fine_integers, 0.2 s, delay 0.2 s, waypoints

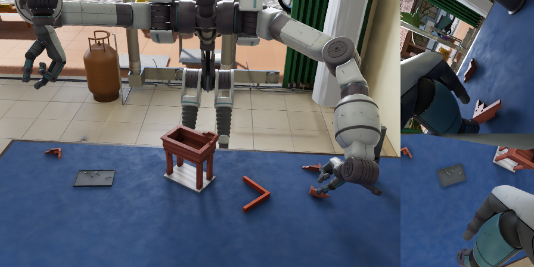R 782 -480 1252, 60 -44 -67, -40 57 -72, 7, tips 22 38 153, 23 78 155, 9 55 93. L 689 458 823, -20 -46 -87, 98 -17 -13, 18, tips 22 -32 153, 23 -85 154, 9 -54 93. Base. Camera 1868 103 1803, -83 -6 -55, -7 100 0
78185,-47964,125180,-8783,23684,-9292,746,2160,3829,15296,2344,7762,15520,876,5470,9316,68901,45825,82298,21430,18605,-6796,1757,2165,-3154,15339,2286,-8461,15443,867,-5441,9288,0,0,0

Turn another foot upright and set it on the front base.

78188,-47964,125176,-8782,23684,-9291,764,2165,3785,15345,2339,7761,15520,875,5474,9276,69183,46193,81698,21427,18604,-6804,1668,2196,-3123,15264,2278,-8454,15443,863,-5450,9307,18,-23,0
